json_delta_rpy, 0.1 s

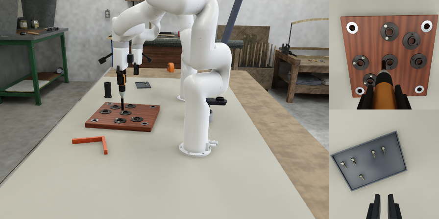R 403 -602 103, 3 11 -99, 12 99 12, 11. L 398 26 209, 0 -1 -100, -12 -99 1, 31. Camera 164 1414 565, 2 -94 -34, -100 -3 2

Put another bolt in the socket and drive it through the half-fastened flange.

{"right": {"position": {"x": -13.3, "y": 4.9, "z": -5.4}, "rotation": {"roll": -1.9, "pitch": -1.7, "yaw": 3.0}}, "left": {"position": {"x": 0.0, "y": 0.1, "z": 0.0}, "grip": 0.22}}
